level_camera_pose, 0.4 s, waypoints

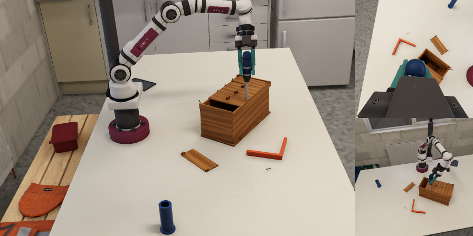R 211 701 1556, -3 87 -50, -100 0 5, 33. Camera 975, -4 49 87, 100 8 0
R553675639497587450400500505033

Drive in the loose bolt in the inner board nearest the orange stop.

R553676639497587451400500505000
